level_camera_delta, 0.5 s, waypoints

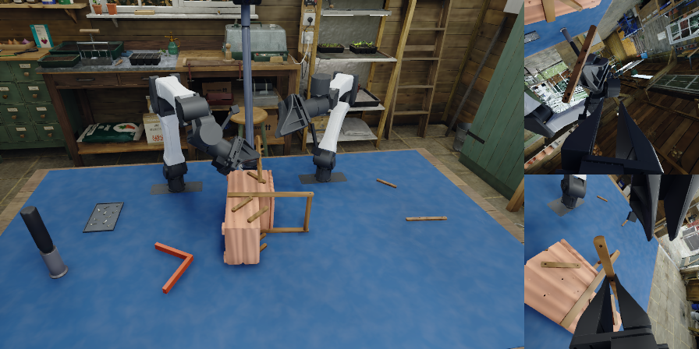R -8 462 799, 80 59 9, 56 -68 -47, 11. L 63 397 811, -79 1 -61, 47 -63 -62, 26. Camera 744, 1 55 83, 100 -2 0

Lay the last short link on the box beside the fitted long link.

R508553537460461529490 L592551491530465496500
